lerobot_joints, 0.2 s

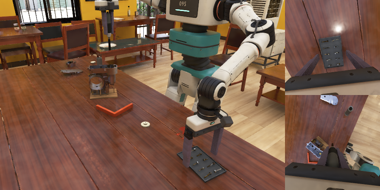R joints 114 55 -99 103 -74 97 128, 439 -278 324, 0 0 -100, -98 -18 0, 30. L joints 75 53 -102 52 -82 66 80, 517 512 30, 0 0 -100, 99 -12 0, 115. Torso joints 398. Base. Camera 1021 870 553, -52 -73 -44, -82 58 1
{"right_j1.pos": 114.3, "right_j2.pos": 55.4, "right_j3.pos": -99.3, "right_j4.pos": 103.5, "right_j5.pos": -74.1, "right_j6.pos": 97.5, "right_j7.pos": 127.6, "right_grip.pos": 24, "left_j1.pos": 75.3, "left_j2.pos": 53.5, "left_j3.pos": -101.9, "left_j4.pos": 51.5, "left_j5.pos": -81.9, "left_j6.pos": 66.0, "left_j7.pos": 80.0, "left_grip.pos": 90, "t1.pos": 397.9, "forward.pos": 0.0, "left.pos": 0.0, "turn_left.pos": 0.0}

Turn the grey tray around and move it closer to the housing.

{"right_j1.pos": 114.4, "right_j2.pos": 55.4, "right_j3.pos": -99.2, "right_j4.pos": 103.5, "right_j5.pos": -74.0, "right_j6.pos": 97.6, "right_j7.pos": 127.6, "right_grip.pos": 0, "left_j1.pos": 73.5, "left_j2.pos": 52.5, "left_j3.pos": -101.6, "left_j4.pos": 49.6, "left_j5.pos": -81.5, "left_j6.pos": 64.5, "left_j7.pos": 78.9, "left_grip.pos": 90, "t1.pos": 398.1, "forward.pos": 0.0, "left.pos": 0.0, "turn_left.pos": 0.0}
